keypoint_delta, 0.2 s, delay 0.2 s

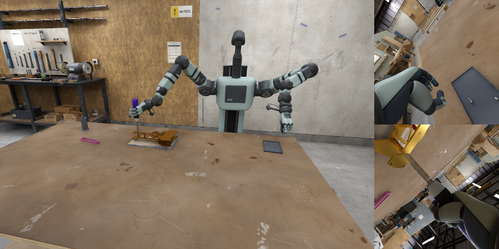R -357 347 1160, -99 14 -5, 7 12 -99, 0, tips 30 53 86, 17 30 59, 4 29 59, -8 26 55. L 525 429 1029, 0 100 0, 11 0 99, 5, tips 14 -27 91, 15 -52 92, 6 -37 63, -8 -34 55. Base. Camera 526, 0 34 94, 100 0 0

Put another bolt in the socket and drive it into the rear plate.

R501506500499499499499499499t500502499i502508489m500508489r500509489 L500500500500500504499500495t500500500i500500500m500500500r500500500 B500500500
